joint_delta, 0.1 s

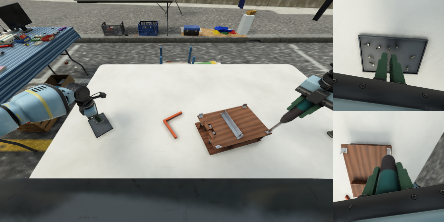R joints 102 78 -76 97 -91 96 -101, 443 -501 247, 0 -1 -100, -86 -51 0, 33. L joints 91 49 -91 72 83 -71 145, 548 389 39, -1 -1 -100, -86 -50 1, 7. Torso joints 455. Base. Camera 159 0 604, 62 0 -78, 0 -100 0

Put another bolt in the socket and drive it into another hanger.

R499502501503501497501468 L500500500500500500500501 B500500500
